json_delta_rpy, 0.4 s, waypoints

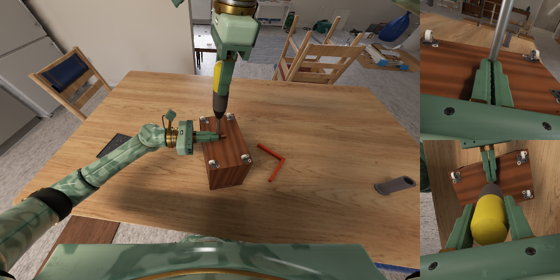R 439 -24 387, -1 10 -100, 99 13 0, 37. L 439 -16 194, 5 -100 -3, -100 -5 0, 2. Base. Head 0 54. Camera 155 0 563, 59 0 -81, 0 -100 0

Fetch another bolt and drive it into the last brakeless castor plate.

{"right": {"position": {"x": -0.5, "y": 0.0, "z": -5.0}, "rotation": {"roll": -0.4, "pitch": 0.1, "yaw": 0.0}, "grip": 0.00}, "left": {"position": {"x": -0.3, "y": 0.1, "z": -0.4}, "rotation": {"roll": -0.2, "pitch": 0.2, "yaw": 0.0}, "grip": 0.04}, "base": {"forward": -0.2, "left": 0.0, "turn_left": 0.0}, "head": {"pan": 0.0, "tilt": -0.1}}
